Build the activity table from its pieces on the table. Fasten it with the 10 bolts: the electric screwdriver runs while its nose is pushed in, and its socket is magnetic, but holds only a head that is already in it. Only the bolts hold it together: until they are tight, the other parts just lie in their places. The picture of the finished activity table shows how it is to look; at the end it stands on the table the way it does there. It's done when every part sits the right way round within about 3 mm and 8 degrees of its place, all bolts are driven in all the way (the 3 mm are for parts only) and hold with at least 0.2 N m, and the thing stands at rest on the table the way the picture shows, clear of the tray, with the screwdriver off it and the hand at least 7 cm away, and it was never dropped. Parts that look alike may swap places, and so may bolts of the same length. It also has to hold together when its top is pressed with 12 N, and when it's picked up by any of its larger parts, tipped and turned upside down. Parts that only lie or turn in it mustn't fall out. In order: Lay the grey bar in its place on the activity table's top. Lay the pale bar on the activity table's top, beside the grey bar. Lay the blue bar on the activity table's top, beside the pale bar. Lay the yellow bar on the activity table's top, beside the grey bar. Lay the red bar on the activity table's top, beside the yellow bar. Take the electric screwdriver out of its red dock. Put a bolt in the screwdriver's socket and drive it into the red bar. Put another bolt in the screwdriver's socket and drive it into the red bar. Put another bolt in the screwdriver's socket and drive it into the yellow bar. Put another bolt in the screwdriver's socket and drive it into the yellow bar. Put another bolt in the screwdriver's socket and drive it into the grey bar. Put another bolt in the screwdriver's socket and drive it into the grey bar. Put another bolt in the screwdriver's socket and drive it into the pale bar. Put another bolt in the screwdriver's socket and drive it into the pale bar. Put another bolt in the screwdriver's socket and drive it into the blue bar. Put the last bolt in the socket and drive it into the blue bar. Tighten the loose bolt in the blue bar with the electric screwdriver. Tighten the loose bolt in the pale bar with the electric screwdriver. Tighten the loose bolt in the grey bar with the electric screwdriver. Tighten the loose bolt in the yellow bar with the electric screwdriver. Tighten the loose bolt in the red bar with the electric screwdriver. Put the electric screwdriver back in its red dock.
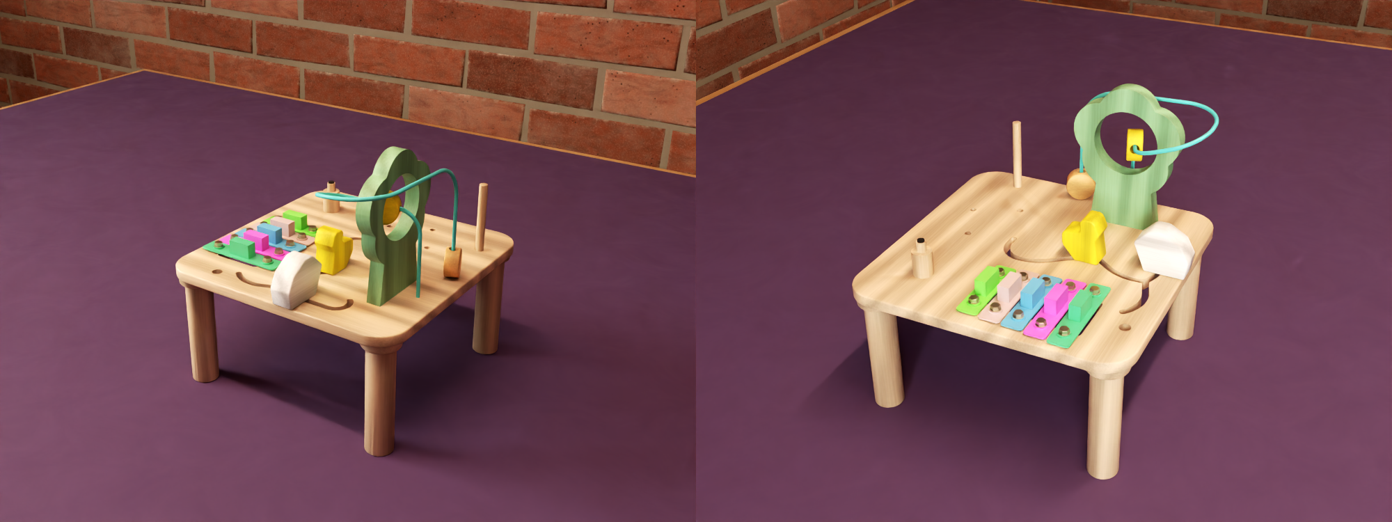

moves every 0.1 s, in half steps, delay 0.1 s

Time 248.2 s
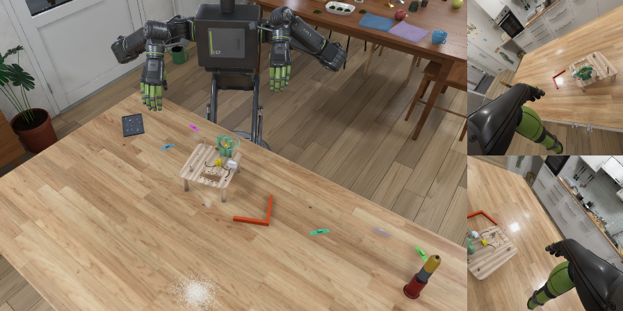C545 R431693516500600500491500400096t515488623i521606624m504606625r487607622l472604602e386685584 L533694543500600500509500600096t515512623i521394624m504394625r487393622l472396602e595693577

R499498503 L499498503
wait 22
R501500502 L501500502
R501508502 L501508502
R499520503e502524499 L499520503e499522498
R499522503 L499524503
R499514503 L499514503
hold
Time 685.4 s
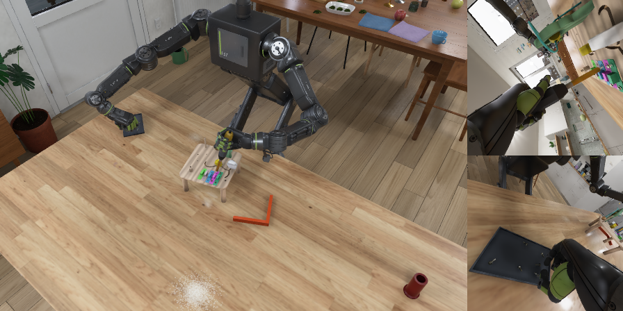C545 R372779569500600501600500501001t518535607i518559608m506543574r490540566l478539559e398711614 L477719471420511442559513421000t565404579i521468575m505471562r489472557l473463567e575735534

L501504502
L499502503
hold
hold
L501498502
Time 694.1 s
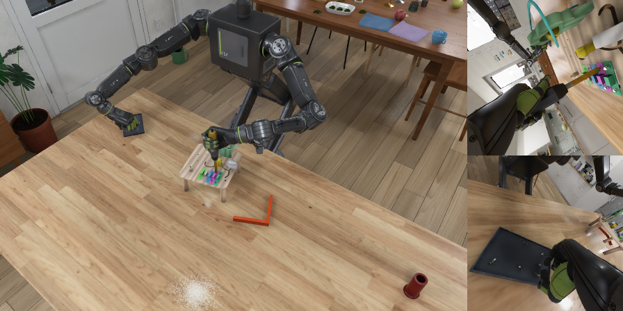C545 R372779569500600501600500501001t518535607i518559608m506543574r490540566l478539559e399711614 L467723473425530440560492421000t565404579i521468575m505471562r489472557l473463567e571726527

hold
L498502501
L498504501
L501506502
L501508502e503500501
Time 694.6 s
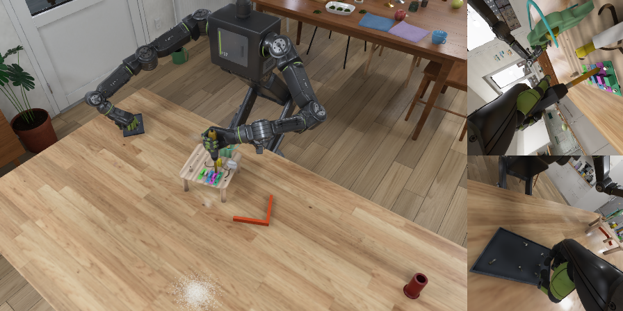C545 R373779569500600500600500501001t518535607i518559608m506543574r490540566l478539559e399711614 L467723473425530440560492421000t565404579i521468575m505471562r489472557l473463567e571726527

L498510501
L498512501
Lr500499497
L500510500i501500496
L501510502
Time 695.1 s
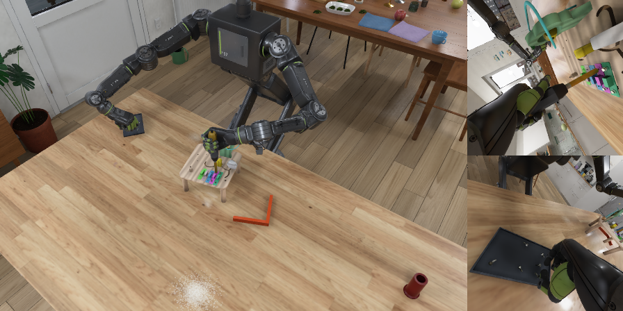C545 R373779569500600500600500501001t518535607i518559608m506543574r490540566l478539559e399711614 L467724473426530440560492421000t565404579i521468575m505471562r489472557l473463567e571726527

L501510502l500500498
hold
hold
Ll500500498
hold
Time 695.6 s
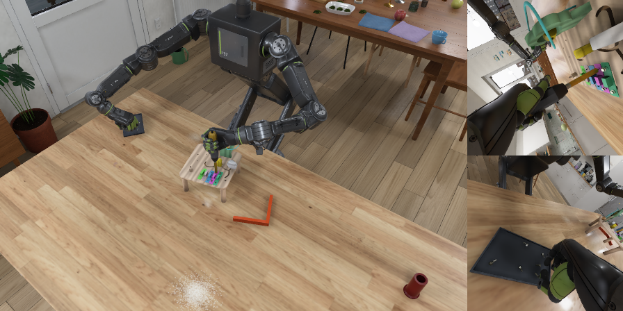C545 R373779569500600500600500501001t518535607i518559608m506543574r490540566l478539559e399711614 L467724473426530440560492421000t565404579i521468575m505471561r489472556l473464566e571726527

hold
hold
hold
hold
hold
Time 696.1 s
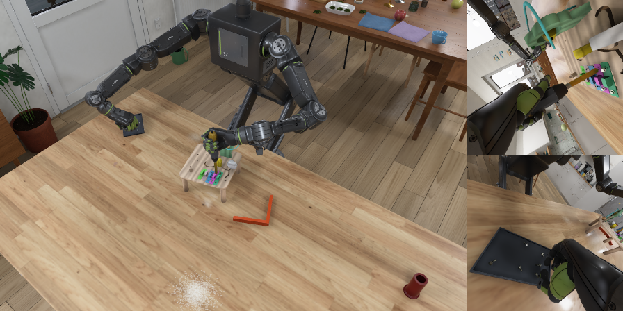C545 R373779569500600500600500501001t518535607i518559608m506543574r490540566l478539559e399711614 L467725473426530440560492421000t565404579i521468575m505471561r489472556l473464566e571726527

hold
hold
hold
hold
hold
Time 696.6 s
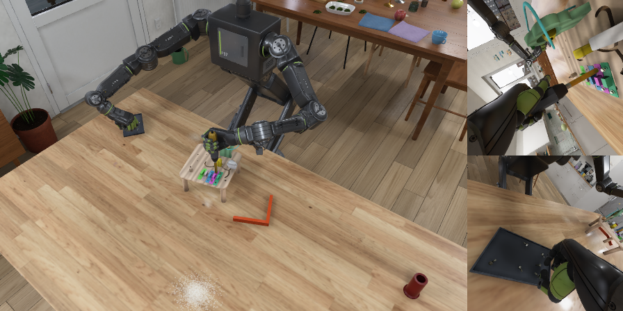C545 R373779569500600500600500501001t518535607i518559608m506543574r490540566l478539559e399711614 L467725473426530440560492421000t565404579i521468575m505471561r489472556l473464566e571726527

hold
hold
hold
hold
hold
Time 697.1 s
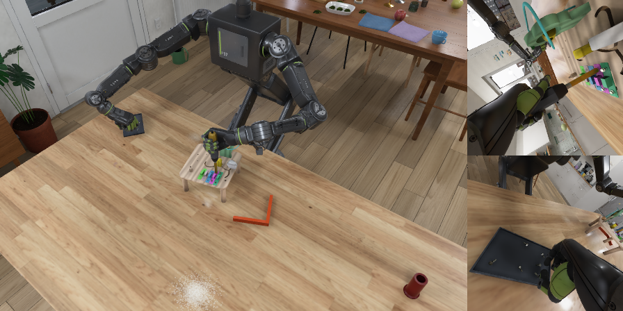C545 R373779569500600500600500501001t518535607i518559608m506543574r490540566l478539559e399711614 L467725473426530440560492421000t565404579i521468575m505471561r489472556l473464566e571726527

hold
hold
hold
Li500500496l500500498
Li500500496r500499497
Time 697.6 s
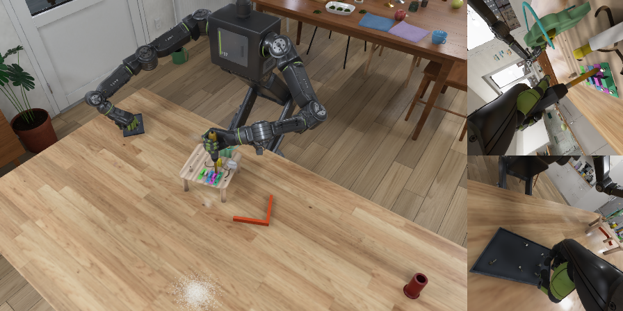C545 R373779569500600500600500501001t518535607i518559608m506543574r490540566l478539559e399711614 L467725473426530440561492421000t564403578i521469574m505472561r489472556l473464566e571726528

R503500505
R505506515
R509510522
R507514519
R505516509
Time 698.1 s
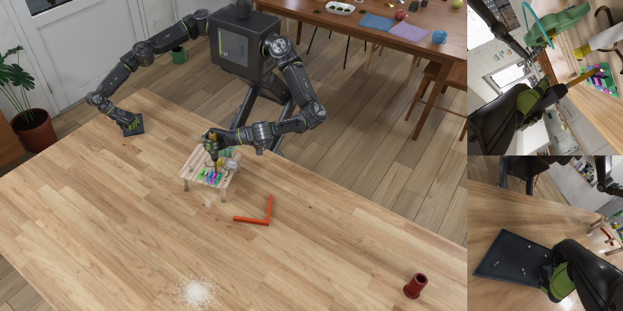C545 R373780571500600501600500501001t518535607i518559608m506543574r490540566l478539559e393708620 L467725473426530440560492421000t565404578i521468575m505472562r489472556l473464566e571726528

R502512504
R503508501500498500500
R501504502
hold
Ri500501501
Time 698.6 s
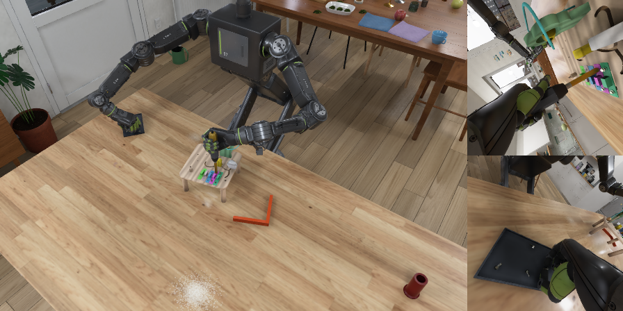C545 R374783572500600500600500502000t518535606i519558607m506543574r490540566l478539559e393710620 L467725473425530440560492421000t565404579i521468575m505472562r489472556l473464566e571726528

Ri500500501
Rt500504500i500496501
hold
Rt500504500i500496500
Rt500503500i501496500
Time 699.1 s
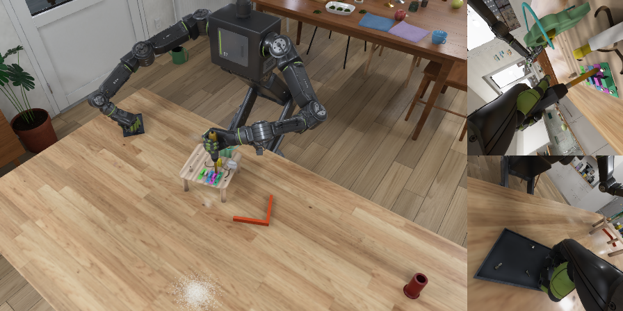C545 R374783572500600501600500502000t518538606i519555608m506543574r490540566l478539559e394710620 L467725473425530440560492421000t565404579i521468575m505472562r489472556l473464566e571726528

Rt500503500
Rt500501500i500499501
Rt500501498i500499499r500500499
Rt500502497i500497498m500500497r500500497l501500497
R500498504t500502498i500498498
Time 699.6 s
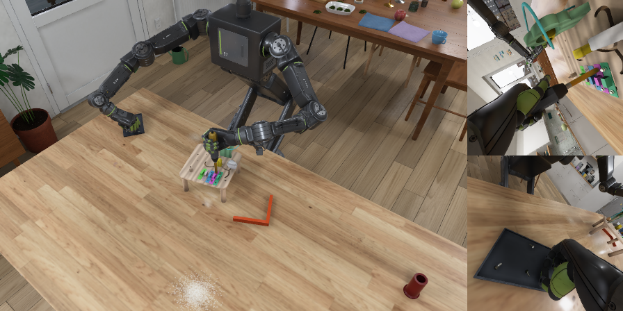C545 R374783572500600501600500502000t518540606i519553608m506543574r490540566l478539559e394710620 L467725473425530440560492421000t565404579i521468575m505472562r489472556l473464566e571726528

R502488504t500502500i500498500m500500497r500500497
R501478502t500501500m500500497r500500497l500501498
R501472502m500500497
R503476501m500501498r500501498
Ri500499499
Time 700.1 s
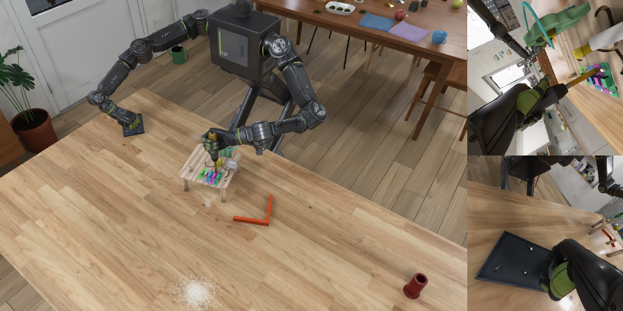C545 R374779572500600501600500502000t518540606i519553608m506543569r490540561l479540555e391707623 L467725473426530440560492421000t565404579i521468575m505472562r489472556l473464566e571726528

hold
hold
Rm500500501r500500501
R501498502
Rt500501500l500500501
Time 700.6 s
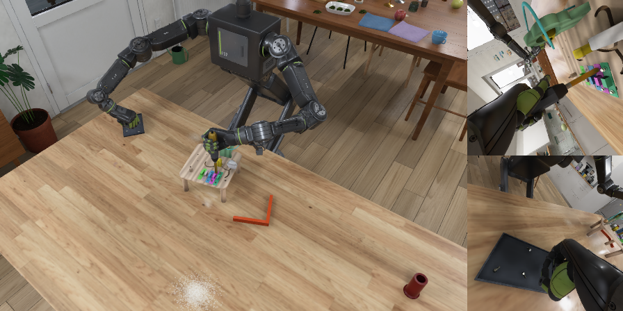C545 R374778572500600501600500502000t518540606i519553608m506544568r490541560l479540555e391706623 L467725473425530440560492421000t565404579i521468575m505472562r489472556l473464566e571726528

hold
hold
hold
hold
hold
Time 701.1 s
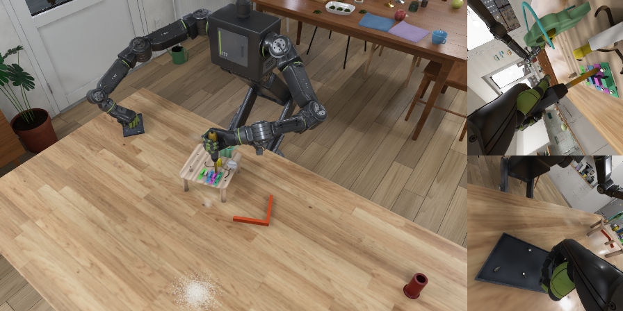C545 R374778572500600501600500502000t518540606i519553608m506544569r490541562l478540556e391706623 L467725473425530440560492421000t565404579i521468575m505472562r489472556l473464566e571726528

hold
hold
hold
hold
hold
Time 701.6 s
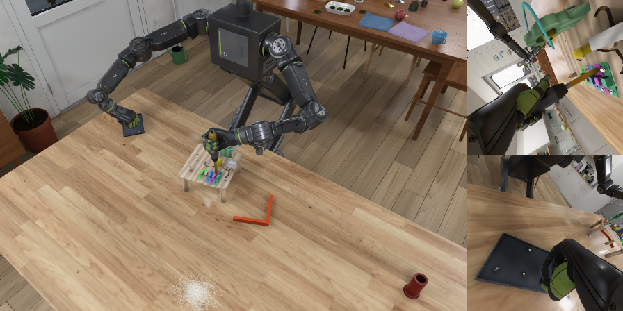C545 R374778572500600501600500502000t518540606i519553608m506544569r490541562l478540556e391706623 L467725473425530440560492421000t565404579i521468575m505472562r489472556l473464566e571726528

hold
hold
hold
hold
hold
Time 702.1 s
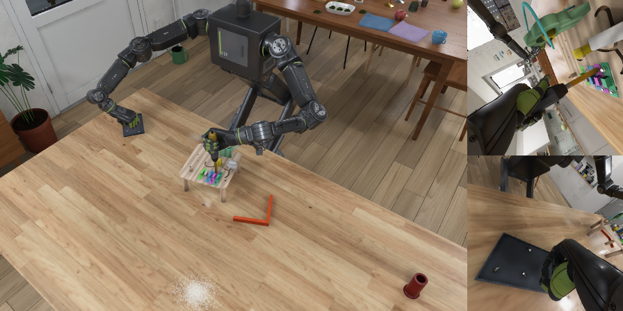C545 R374778572500600501600500502000t518540606i519553608m506544569r490541562l478540556e391706623 L467725473425530440560492421000t565404579i521468575m505472562r489472556l473464566e571726528

hold
hold
hold
hold
hold
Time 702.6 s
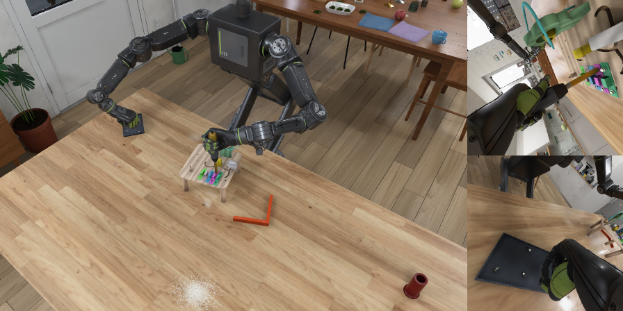C545 R374778572500600501600500502000t518540606i519553608m506544569r490541562l478540556e391706623 L467725473425530440560492421000t565404579i521468575m505472562r489472556l473464566e571726528

hold
hold
hold
hold
hold
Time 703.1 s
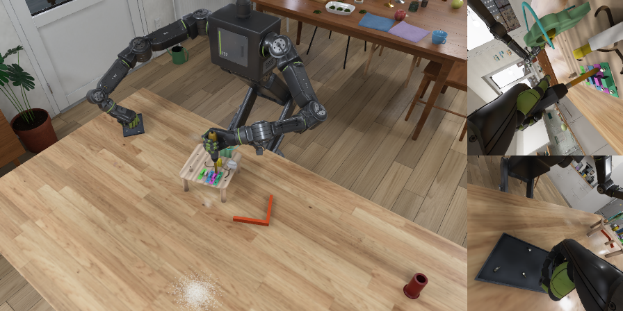C545 R374778572500600501600500502000t518540606i519553608m506544569r490541562l478540556e391706623 L467725473425530440560492421000t565404579i521468575m505472562r489472556l473464566e571726528

hold
hold
hold
hold
R501496502497500499500
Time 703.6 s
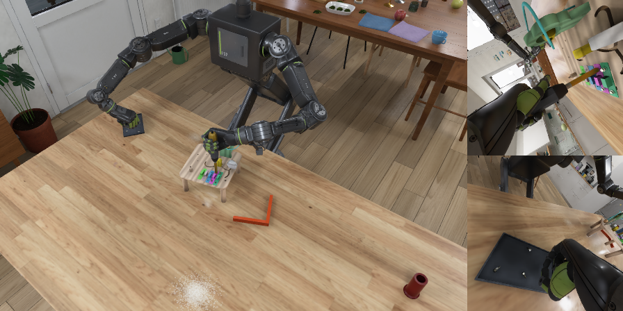C545 R374778572500600501600500502000t518540606i519553608m506544569r490541562l478540556e391706623 L467725473425530440560492421000t565404579i521468575m505472562r489472556l473464566e571726528

R501488502491498500500 L504500503
R501480502484494499500e480474531 L501496502498500496500
R502470504475490499500 L483500502498500483500e479480486
R505466506470488498500e474476558 L468508503498502470500
R513464504464488496500 L461512502499502462500
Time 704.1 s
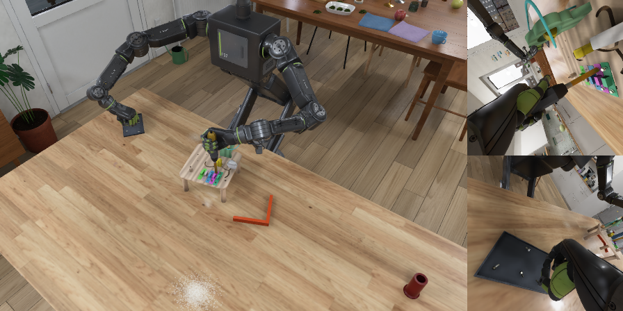C545 R374775572501599489600500506000t518540606i519553608m506544569r490541562l478540556e387701630 L466725473427534440560489421000t565404579i521468575m505472562r489472556l473464566e570725526

R525476505466486495500 L459518503498500461500
R529470499463486494500 L459518503498500461500
R530472498465486493500 L466518504498500465500
R530474498465486493500 L481502503499500480500l500500497
R531476500467486492500 L496480505
